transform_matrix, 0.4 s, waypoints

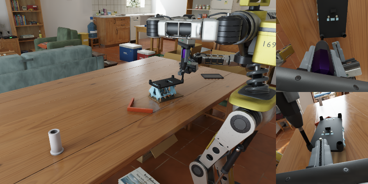R 402 -63 125, -2 97 -26, 100 1 -2, 2. L 361 -26 226, 1 0 -100, 86 -51 0, 32. Base. Camera -271 1029 520, 63 -67 -38, -73 -69 1
right matrix: 0.012 1.000 -0.018 0.402 0.261 0.015 0.965 -0.063 0.965 -0.016 -0.261 0.125; gripper: 0.002
left matrix: 0.507 0.862 0.008 0.361 0.862 -0.507 0.004 -0.026 0.007 0.005 -1.000 0.226; gripper: 0.032
base: 0.000 0.000 0.000

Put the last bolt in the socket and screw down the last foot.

right matrix: -0.002 1.000 -0.019 0.403 0.245 0.019 0.969 -0.042 0.970 -0.003 -0.245 0.110; gripper: 0.000
left matrix: 0.506 0.862 0.009 0.361 0.862 -0.506 0.005 -0.025 0.009 0.005 -1.000 0.223; gripper: 0.022
